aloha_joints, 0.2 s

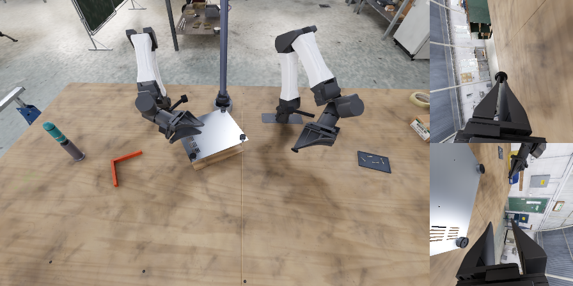R joints 16 -15 137 -5 38 59, 321 -64 191, 32 91 -28, -6 31 95, 38. L joints -30 -22 145 8 34 45, 353 285 152, 78 -51 -36, -21 33 -92, 7. Camera 806 51 719, -62 -8 -78, -8 100 -4
[-0.521, -0.391, 2.529, 0.141, 0.587, 0.786, 0.10, 0.271, -0.256, 2.396, -0.095, 0.663, 1.027, 0.50]

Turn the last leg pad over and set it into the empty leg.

[-0.404, -0.396, 2.574, -0.006, 0.550, 0.911, 0.03, 0.254, -0.256, 2.501, -0.336, 0.566, 1.188, 0.50]
